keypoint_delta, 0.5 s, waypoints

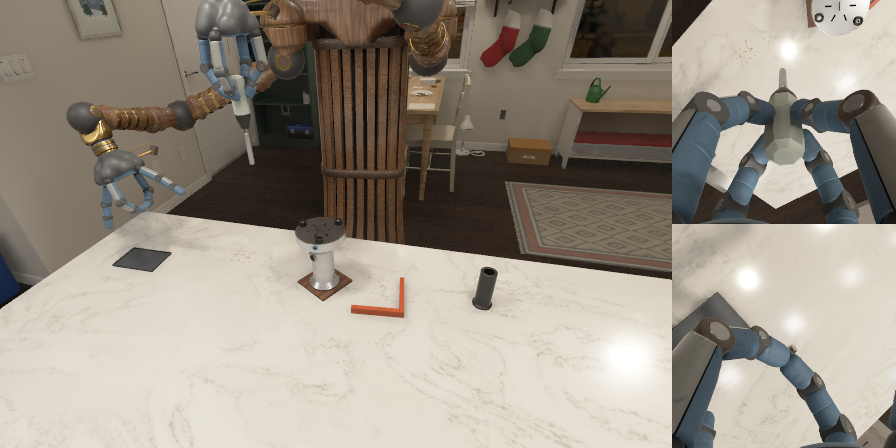R -571 484 886, 37 90 -23, -10 -21 -97, 0, tips 0 -7 162, 131 0 169, 0 9 163, -131 0 168. L -221 156 818, 1 100 0, 98 -1 -19, 27, tips 0 22 178, 22 -2 177, -3 -25 178, -24 2 178. Base. Camera 1434, -2 53 85, 100 5 0

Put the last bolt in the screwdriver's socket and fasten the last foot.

R536484510563452465556450467t500502498i500500500m500498499r500500500 L488488504484500501513500496t502477486i471502482m502532480r532500480 B500500500
